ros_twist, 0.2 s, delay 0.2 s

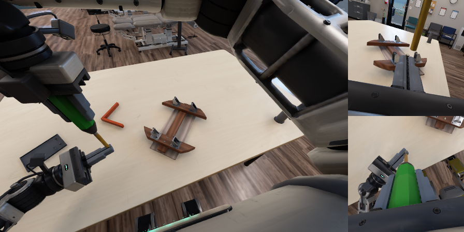R 334 133 319, 0 -1 -100, -19 -98 0, 33. L 337 138 144, 37 -93 0, -93 -37 0, 2. Base. Head -15 50. Camera 114 -20 521, 62 -17 -77, -26 -97 0

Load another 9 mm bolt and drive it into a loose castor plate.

right_twist: {linear: {x: 0.018, y: -0.002, z: -0.023}, angular: {x: 0.00, y: 0.00, z: 0.00}}
right_gripper: {position: 0.023}
left_twist: {linear: {x: 0.000, y: 0.000, z: 0.000}, angular: {x: 0.00, y: 0.00, z: 0.00}}
left_gripper: {position: 0.000}
cmd_vel: {linear: {x: 0.000, y: 0.000}, angular: {z: 0.00}}
head: {pan: 0.00, tilt: 0.00}
